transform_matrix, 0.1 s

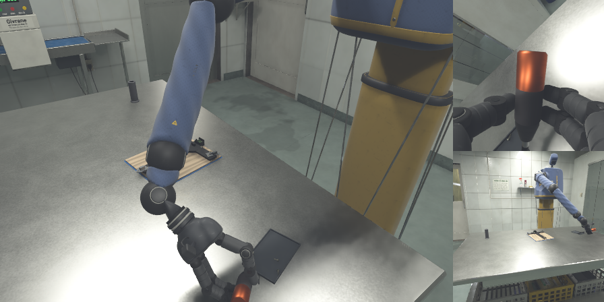R 808 217 71, -35 74 -58, 67 -24 -70, 28, tips 0 -26 176, 15 25 178, -15 25 178. Base. Camera 1064 524 669, -48 -69 -54, -82 57 0
matrix: 0.656 0.671 -0.346 0.808 0.633 -0.240 0.736 0.217 0.411 -0.701 -0.582 0.071; gripper: 0.028; thumb: 0.000 -0.026 0.176; index: 0.015 0.025 0.178; middle: -0.015 0.025 0.178
base: 0.000 0.000 0.000

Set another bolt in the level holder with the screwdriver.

matrix: 0.655 0.670 -0.348 0.797 0.634 -0.238 0.736 0.213 0.410 -0.703 -0.581 0.072; gripper: 0.013; thumb: 0.000 -0.007 0.169; index: 0.015 0.009 0.173; middle: -0.015 0.009 0.173
